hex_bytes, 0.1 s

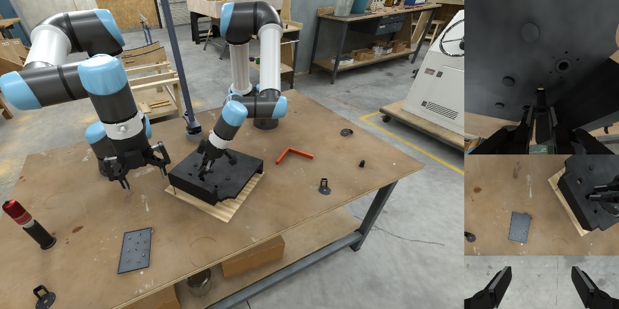R -247 414 429, 0 100 0, 91 0 41, 85. L -142 587 645, -49 87 1, -4 -1 -100, 22. Camera 724, -3 63 78, 100 5 0

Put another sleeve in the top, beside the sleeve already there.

80080580080080080000980C8008117E37EE810FEE
